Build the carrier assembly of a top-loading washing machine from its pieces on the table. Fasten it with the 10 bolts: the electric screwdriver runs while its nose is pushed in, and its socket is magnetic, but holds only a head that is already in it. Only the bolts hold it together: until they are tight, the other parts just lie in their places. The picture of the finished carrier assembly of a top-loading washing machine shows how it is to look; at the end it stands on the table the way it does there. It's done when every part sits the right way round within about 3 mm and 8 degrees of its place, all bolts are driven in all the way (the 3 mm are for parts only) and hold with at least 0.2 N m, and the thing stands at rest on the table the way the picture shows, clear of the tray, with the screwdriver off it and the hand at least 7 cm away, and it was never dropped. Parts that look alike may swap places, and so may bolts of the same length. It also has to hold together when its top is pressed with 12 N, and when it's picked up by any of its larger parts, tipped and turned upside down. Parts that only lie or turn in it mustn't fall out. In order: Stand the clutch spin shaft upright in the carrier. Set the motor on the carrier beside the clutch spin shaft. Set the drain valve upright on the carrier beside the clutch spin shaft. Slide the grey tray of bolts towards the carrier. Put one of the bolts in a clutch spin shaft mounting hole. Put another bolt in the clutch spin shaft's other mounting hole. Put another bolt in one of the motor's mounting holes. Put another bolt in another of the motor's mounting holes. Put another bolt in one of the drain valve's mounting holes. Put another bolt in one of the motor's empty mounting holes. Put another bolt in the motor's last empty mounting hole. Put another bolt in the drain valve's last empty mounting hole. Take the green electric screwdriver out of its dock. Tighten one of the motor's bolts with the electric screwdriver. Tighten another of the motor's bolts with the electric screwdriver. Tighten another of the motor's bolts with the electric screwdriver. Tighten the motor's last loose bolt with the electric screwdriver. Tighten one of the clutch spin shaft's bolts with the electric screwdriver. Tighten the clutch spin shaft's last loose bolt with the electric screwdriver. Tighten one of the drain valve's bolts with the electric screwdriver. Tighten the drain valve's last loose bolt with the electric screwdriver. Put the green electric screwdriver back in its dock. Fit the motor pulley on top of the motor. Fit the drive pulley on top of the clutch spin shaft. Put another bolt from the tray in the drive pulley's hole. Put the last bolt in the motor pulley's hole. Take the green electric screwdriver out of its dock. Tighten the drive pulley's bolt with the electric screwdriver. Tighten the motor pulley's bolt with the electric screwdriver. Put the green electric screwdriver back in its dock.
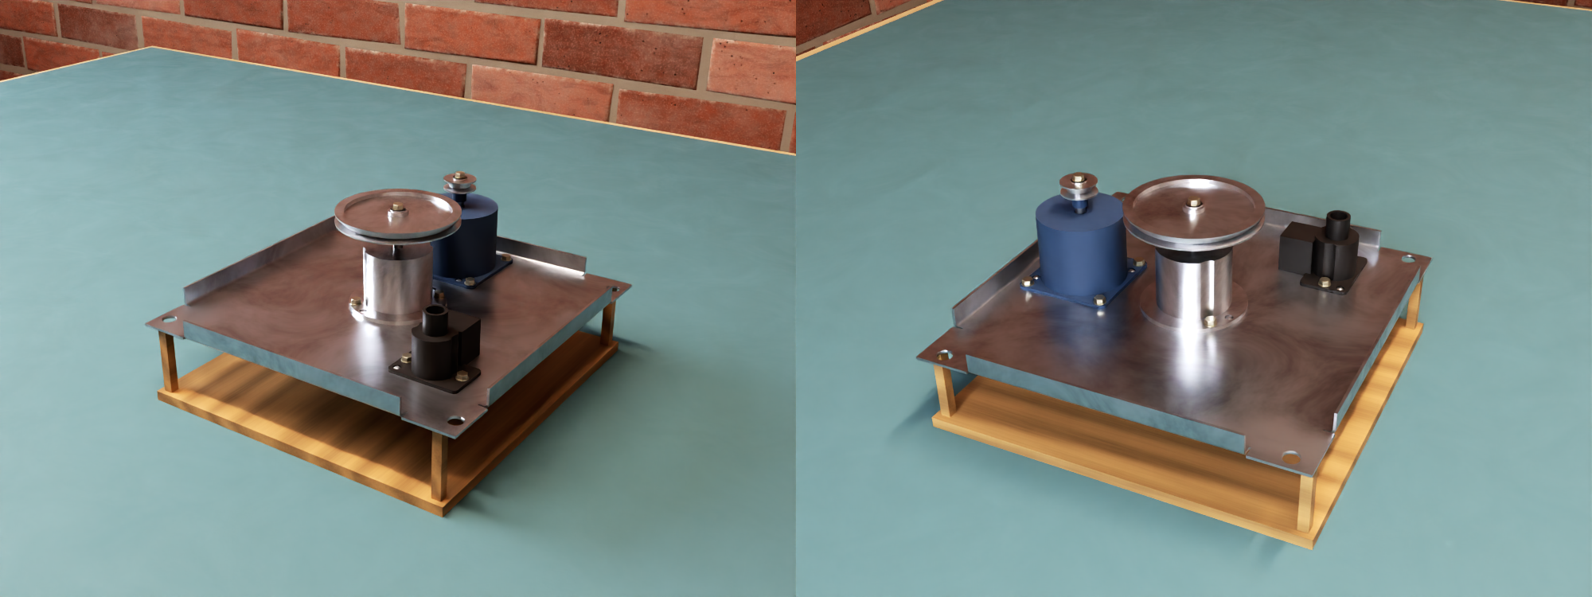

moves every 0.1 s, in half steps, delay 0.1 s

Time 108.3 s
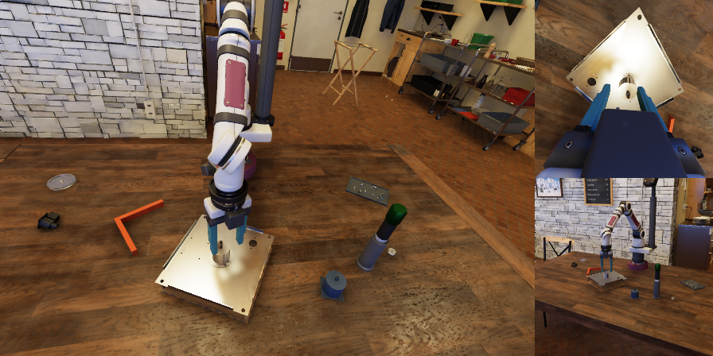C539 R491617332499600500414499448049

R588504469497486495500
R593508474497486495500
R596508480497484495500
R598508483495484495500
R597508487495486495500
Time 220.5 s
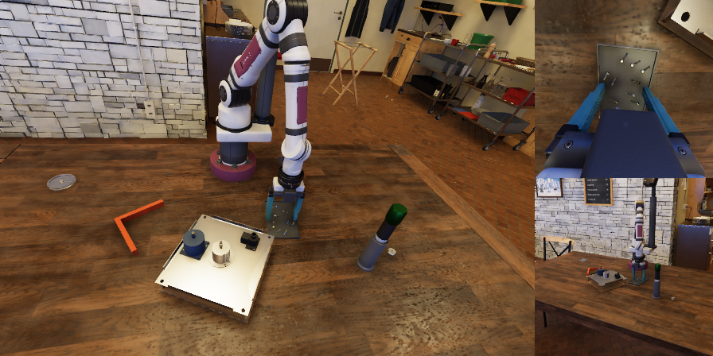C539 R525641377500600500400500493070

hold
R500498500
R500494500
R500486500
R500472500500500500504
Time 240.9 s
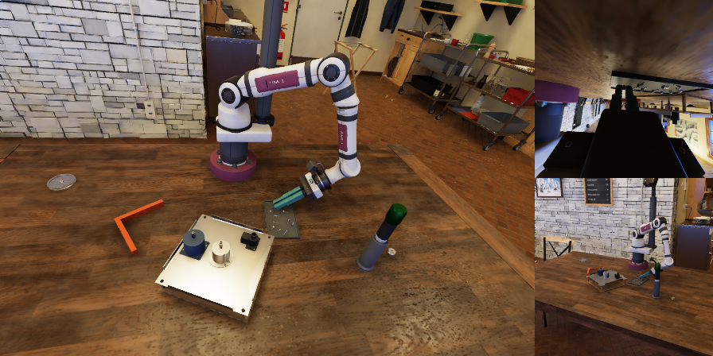C539 R521639390420557484520500402006

R501476492490510496500
R502468484481520493500
R502462474469534489500
R499460465462544486500
R498464463455552487500
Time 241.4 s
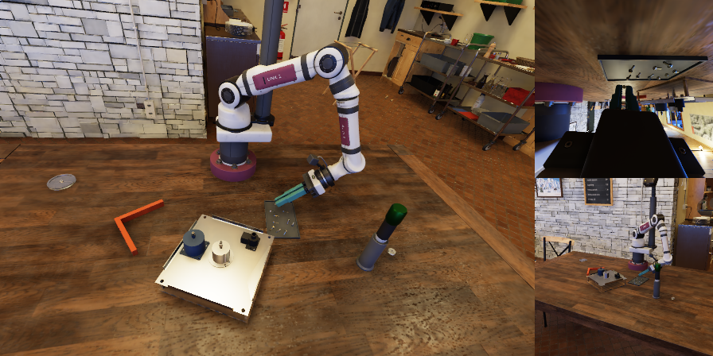C539 R521632386422561489500483402006

R498468461453556489500
R496470459453556489500
R494474459453556489500
R494476461455558491500
R492478460455558493500
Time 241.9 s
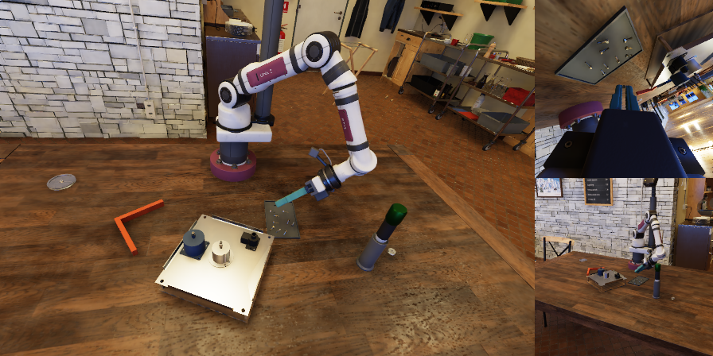C539 R520624375427568502450448431006

R492482460456558495500
R490484460458560496500
R488486460458562498500
R486488459458562500500
R486488459460562500500
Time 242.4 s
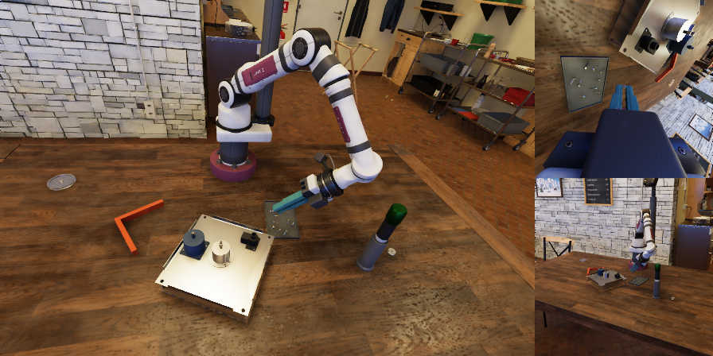C539 R518619364434574513425435485006

R484490459461562502500
R482490461461562502500
R481492463463564504500
R479492462465564505500
R478494460465564507500
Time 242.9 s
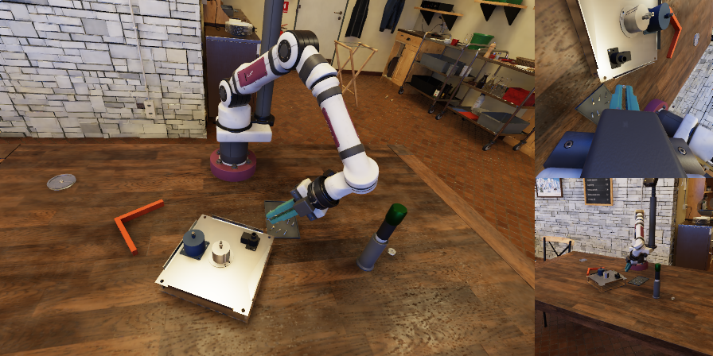C539 R513616352444579524442442556006

R476496460467566507500
R476498460469568507500
R474498460468566509500
R474500460470566510500
R472504459472568510500
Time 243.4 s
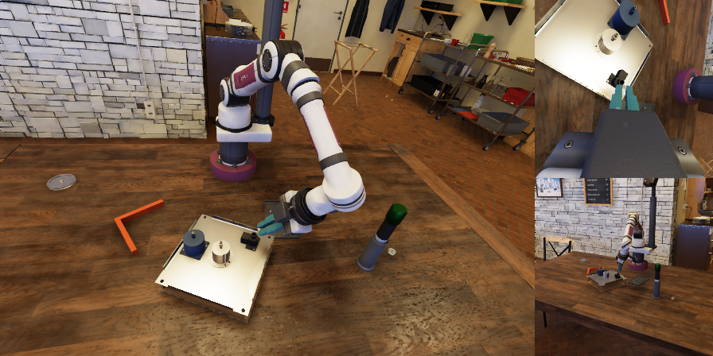C539 R506615342456584532494462592006

R470506461474568512500
R469510463476568512500
R467512463476568512500
R465516462477570515500
R465520466480568513500
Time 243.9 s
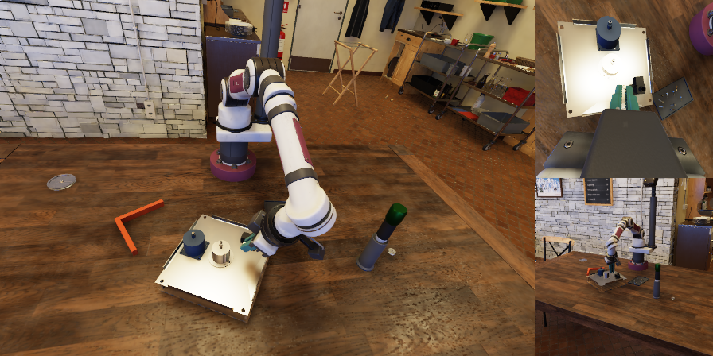C539 R498617333468587537550482585006

R466524472484560512500
R471526481486548510500
R477526490491532509500
R484522498495518505500
R491514503
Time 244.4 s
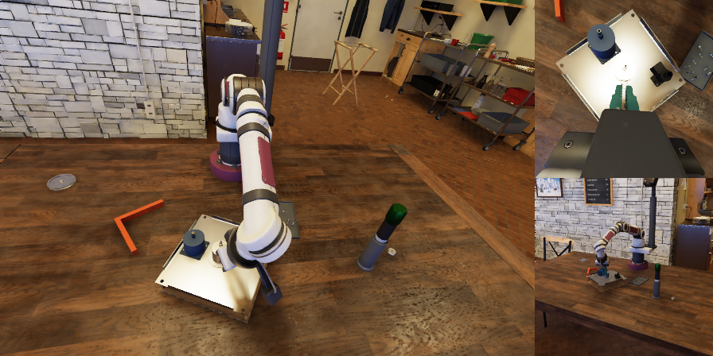C539 R489623327478589539587499549006

R495508503
hold
hold
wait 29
R500502502
R499504504
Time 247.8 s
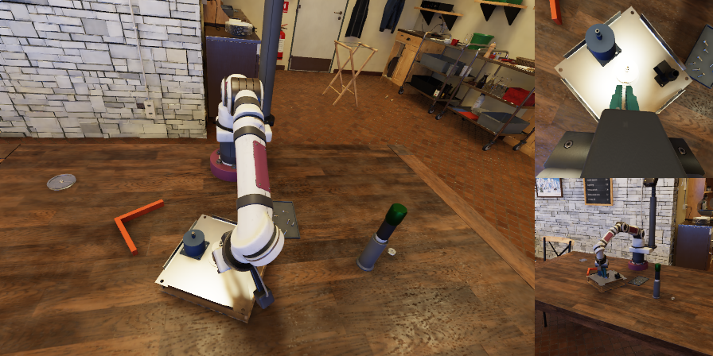C539 R488625327479590539588500548006

R499504504
R500504502
R500504500
R500506500
R500506500
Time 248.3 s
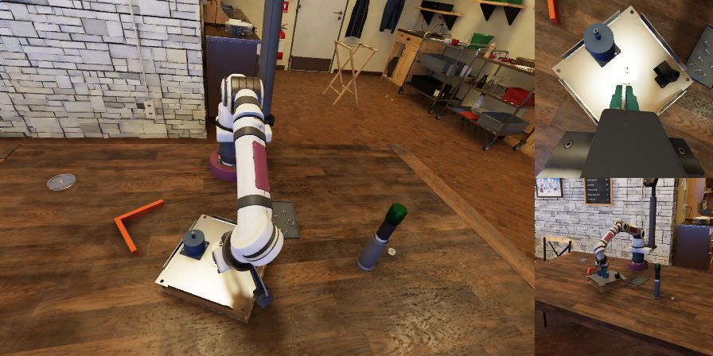C539 R488626328479589539588500548006

R500506500
hold
hold
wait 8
R500502500
R500504500
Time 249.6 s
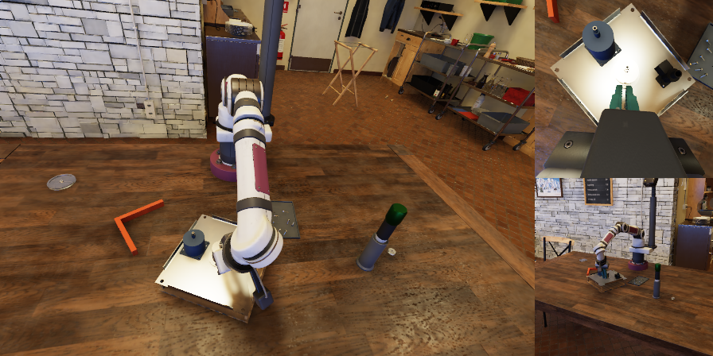C539 R488627328479590539588500548006

R500506500
R500504498500500500514
R500502498500500500504
hold
hold
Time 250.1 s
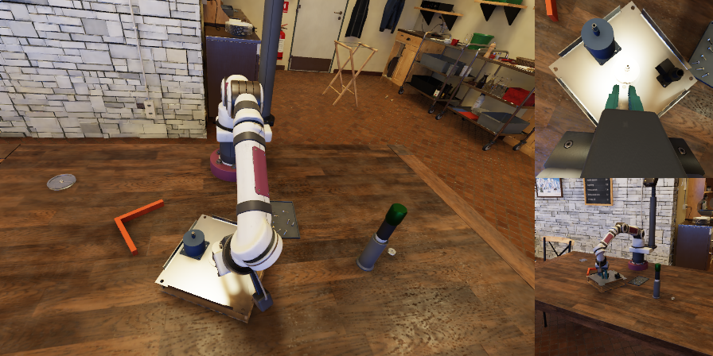C539 R488628328479589539588500548010

hold
hold
hold
hold
hold
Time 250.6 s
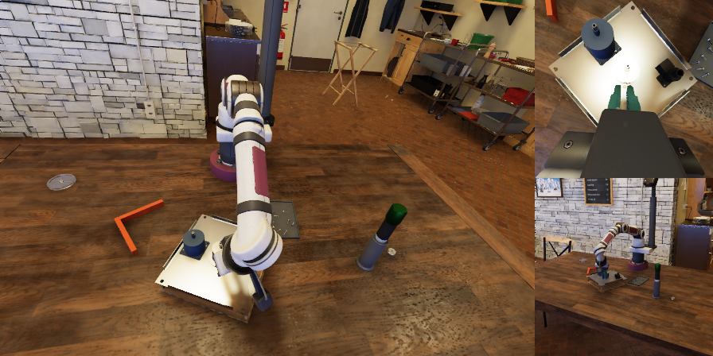C539 R488628328479589539588500548010

hold
hold
hold
hold
hold
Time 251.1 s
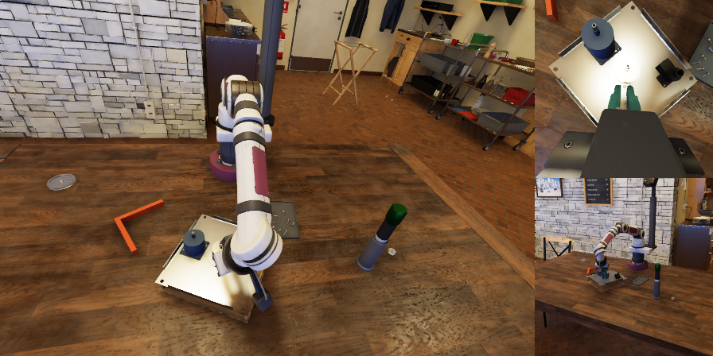C539 R488628328479589539588500548010

hold
hold
hold
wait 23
R502496498
R505490497500500498500
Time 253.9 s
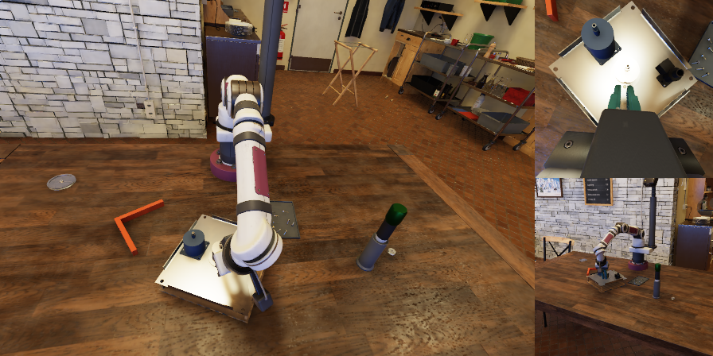C539 R488628328479589539588500548010

R509478497503496494500
R514464500510492487500
R522446512518486476500
R530432527524478463505
R536426542528474450500
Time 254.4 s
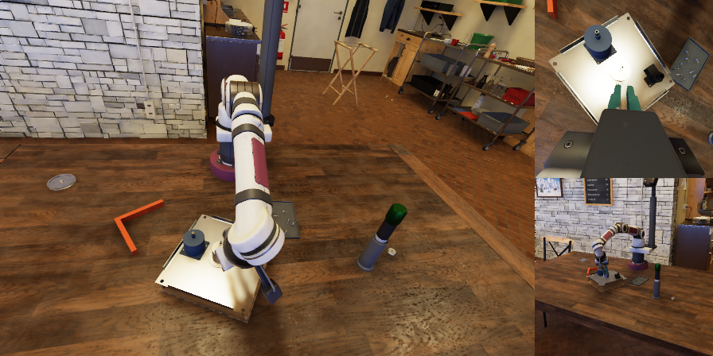C539 R492618329487588545582484555010

R539428551528472438500
R540436557525474431500
R539444559519478428497
R538454558513482427500
R538464558507486426500
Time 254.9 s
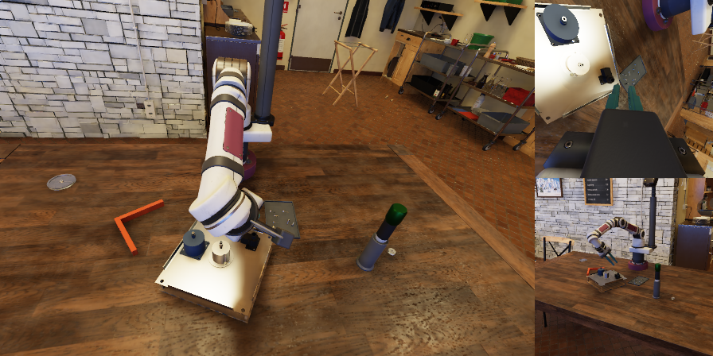C539 R503600343526574562538433564012

R536476556501492427500
R532484556495498428500
R530492555488504431500
R526498553481508436500
R525504550476514444500
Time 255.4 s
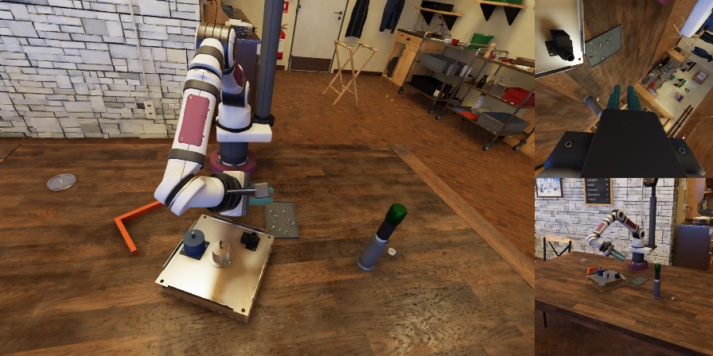C539 R512597358565550557492430571012

R523510548471518449500
R519518545468522457500
R517528545465526462500
R515544547460528470500
R511558548459530477500
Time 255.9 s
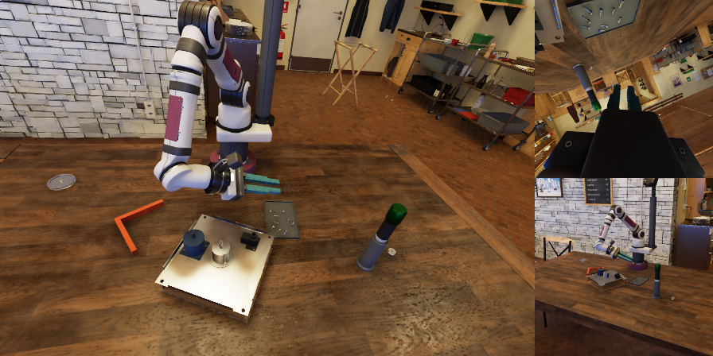C539 R517604370591533527487461591012

R509572546459530488500
R505582543462528496500
R500590542467524505500
R496590540474520510500
R496584536480514513500
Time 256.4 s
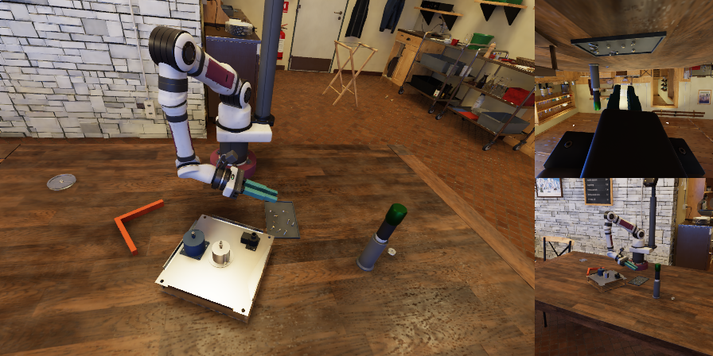C539 R518626381594532493510492599012

R498570528486510512500
R499544518493504509500
R498522510497502508500
R499508504
hold
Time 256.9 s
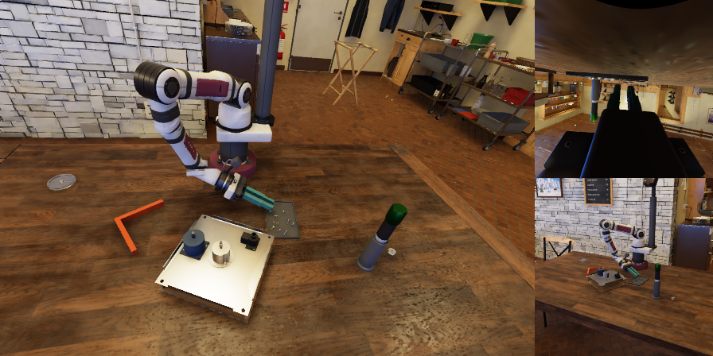C539 R518636386592537485516500599012

hold
hold
hold
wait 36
R502500498
R510502498
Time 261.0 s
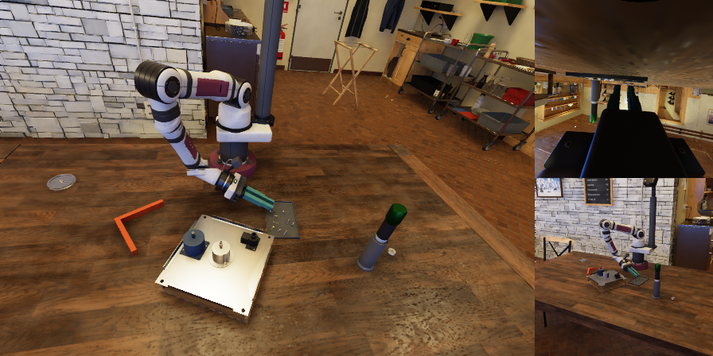C539 R518636386591538485516500599012

R521502497498502500500
R535502497498506500500
R541504496500508500500
R535510497500506500500
R523514497500504500500
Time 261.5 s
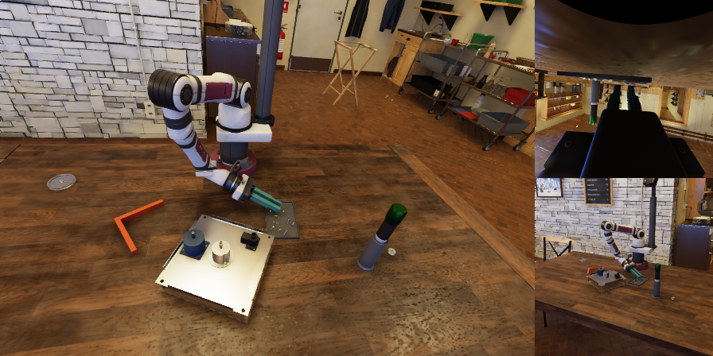C539 R525637385591538482519500598012

R510512498
R502510500
R500506500
hold
hold
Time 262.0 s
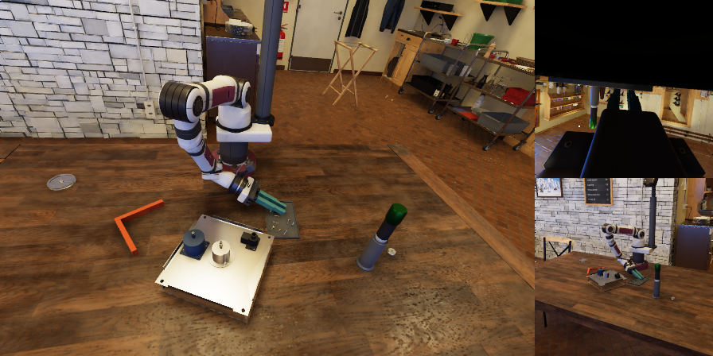C539 R527639385591537481520501598012

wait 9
R500502500
R500500500500500500488
hold
hold
hold
hold
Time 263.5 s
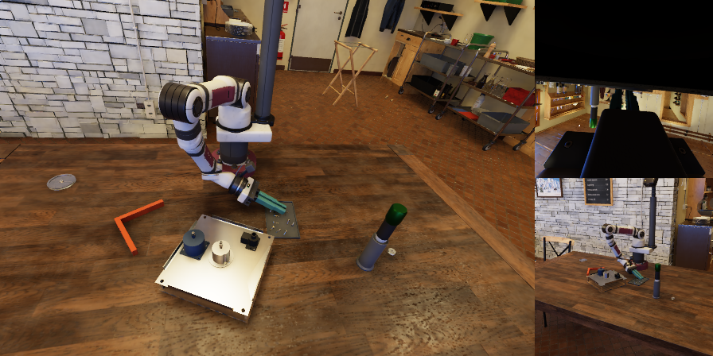C539 R527639385591537481520500598006

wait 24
R500498500
R500494500
R500488498498498502500
R499476492492490501500
R494468485486478502500
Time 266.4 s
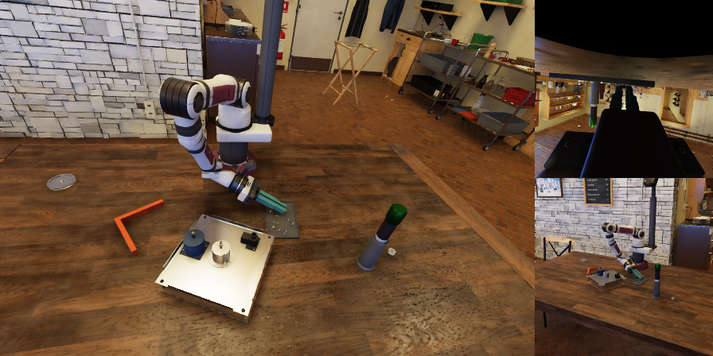C539 R527636384591537483517503598006

R489464478475464506500
R484464471466452509500
R477466464462446512500
R470472459459444516500
R466478458456444520500
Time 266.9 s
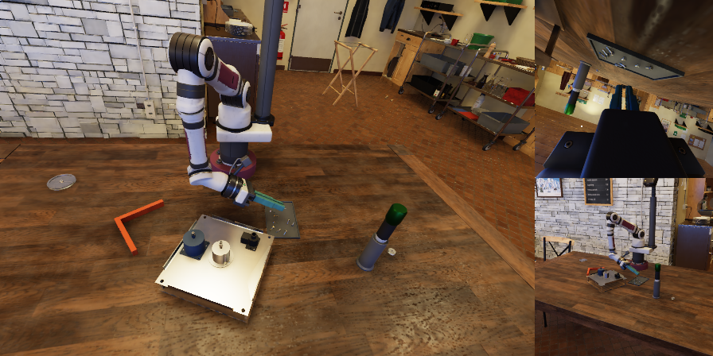C539 R522627375588546510473532591006

R462484460454444521500
R458486459454446521500
R454488456456448524500
R452490458456450526500
R450492458453450527500
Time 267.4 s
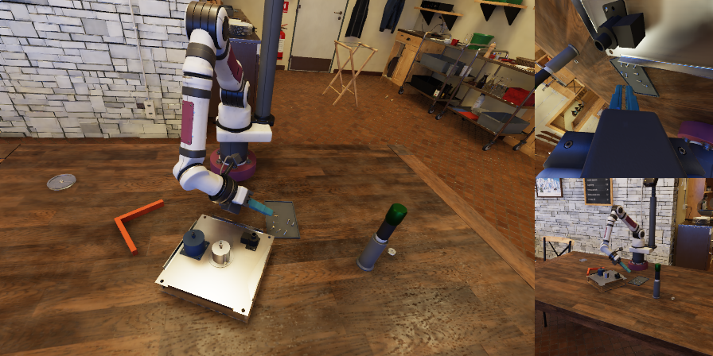C539 R511623364566571525428550548006

R448492458451450529500
R444494457451452531500
R442496459451454531500
R440498458453454531500
R438498458450456533500
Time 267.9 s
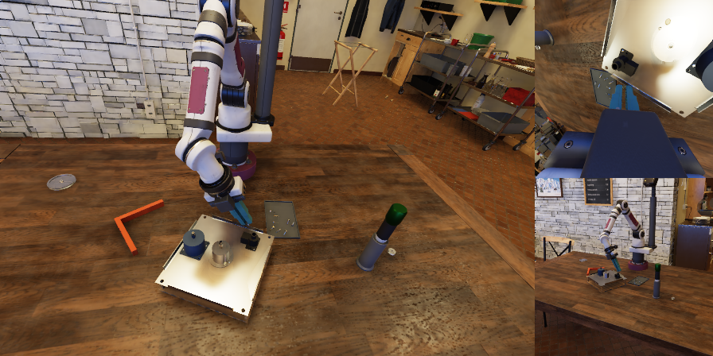C539 R496621353535593510407536490006

R440500458450458533500
R443504461455462529500
R453510464464468525500
R470516473475480518500
R483518481484490512500
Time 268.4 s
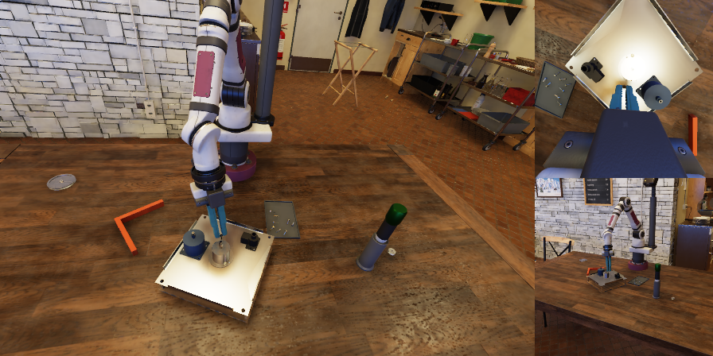C539 R483622343513598482411503454006

R493516491493496505500
R498510498
R500504500
hold
hold
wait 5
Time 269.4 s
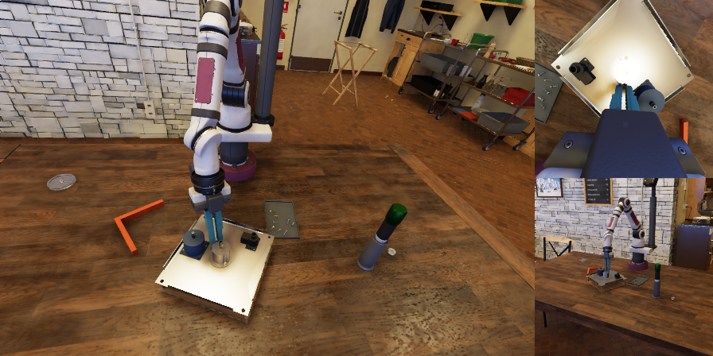C539 R482624342511597480412500452006

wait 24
R500502498
R502506498
R502506498
R500504498
R500504498
R500504500
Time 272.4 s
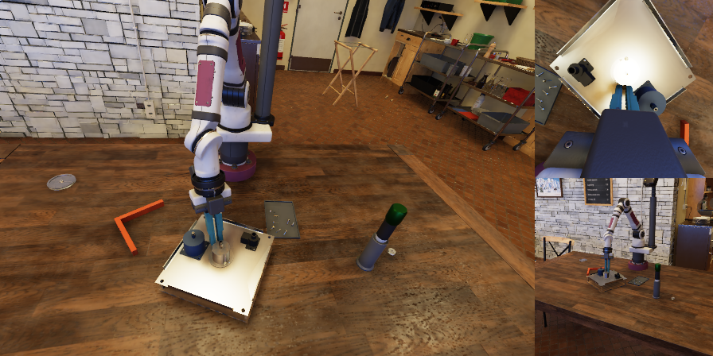C539 R482626341511597480412500452006

R500504500
R500506500
hold
hold
hold
